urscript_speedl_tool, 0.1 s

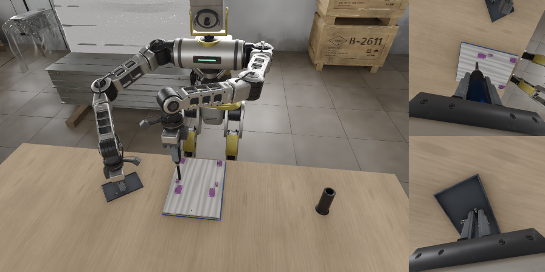R -354 815 686, 0 100 0, 34 0 -94, 9. L -111 601 642, 0 100 0, 13 0 99, 31. Base. Camera 1590, -2 63 77, 100 3 0

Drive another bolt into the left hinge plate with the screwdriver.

speedl(in_tool([0.000, 0.000, 0.000, 0.00, 0.00, 0.00]), a=5) # right
rq_move(242) # right
speedl(in_tool([0.000, 0.000, 0.000, 0.00, 0.00, 0.00]), a=5) # left
rq_move(254) # left
set_base([0.000, 0.000, 0.00])
